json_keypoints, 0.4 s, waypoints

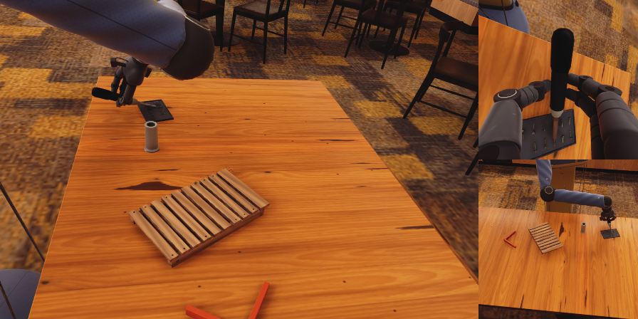R 572 247 68, -34 37 -87, 20 93 32, 22, tips 0 -22 175, 15 23 177, -15 22 177. Base. Camera 275 -962 708, 46 67 -58, 86 -50 10
{"arm": {"points": [612.3, 202.6, 172.0, 567.6, 227.2, 61.3, 576.0, 266.2, 74.6], "thumb": [0.0, -22.1, 175.2], "index": [15.2, 22.6, 177.2], "middle": [-15.2, 22.2, 177.0]}, "base": [0.0, 0.0, 0.000]}

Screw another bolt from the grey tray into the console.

{"arm": {"points": [616.5, 202.6, 172.4, 573.5, 233.7, 63.8, 579.1, 259.8, 72.7], "thumb": [0.0, -2.9, 167.2], "index": [15.2, 7.4, 172.4], "middle": [-15.2, 6.8, 172.1]}, "base": [0.0, 0.0, 0.001]}
